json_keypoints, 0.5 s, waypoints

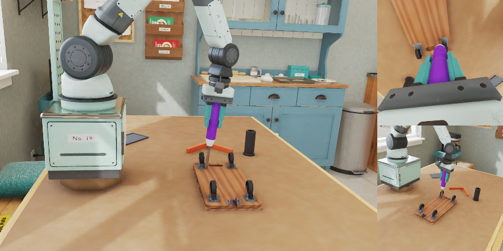R 382 24 175, -9 1 -100, -100 3 9, 32. Camera 144 -1026 453, 14 95 -26, 99 -14 4
{"arm": {"points": [392.6, 22.8, 294.7, 407.8, 23.6, 172.9, 356.4, 25.1, 177.4]}}

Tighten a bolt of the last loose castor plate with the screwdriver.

{"arm": {"points": [448.8, 4.3, 283.9, 424.3, 13.6, 166.3, 404.8, 13.9, 172.2]}}
